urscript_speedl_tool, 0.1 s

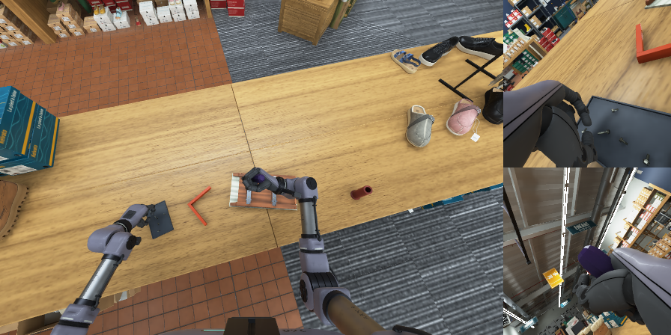R -35 580 152, -83 -19 -53, -39 -48 79, 0, tips 35 64 103, 21 39 66, 5 38 66, -11 34 62, -26 31 59. L -457 857 96, 0 100 0, -17 0 -99, 0, tips 16 -36 109, 22 -58 110, 5 -44 74, -11 -40 66, -27 -37 60. Base. Head 0 69. Camera 1645, 0 93 36, 100 0 0

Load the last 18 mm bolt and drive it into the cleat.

speedl(in_tool([0.000, 0.000, 0.000, 0.00, 0.00, 0.00]), a=5) # right
rq_move(255) # right
set_thumb([0.000, 0.000, 0.000]) # right
set_index([0.000, 0.000, 0.000]) # right
set_middle([0.000, 0.000, 0.000]) # right
set_ring([0.000, 0.000, 0.000]) # right
set_little([0.000, 0.000, 0.000]) # right
speedl(in_tool([0.000, 0.000, 0.000, 0.00, 0.00, 0.00]), a=5) # left
rq_move(255) # left
set_thumb([0.000, 0.000, 0.000]) # left
set_index([0.000, 0.000, 0.000]) # left
set_middle([0.000, 0.000, 0.000]) # left
set_ring([0.000, 0.000, 0.000]) # left
set_little([0.000, 0.000, 0.000]) # left
set_base([0.000, 0.000, 0.00])
set_head([0.00, 0.00])
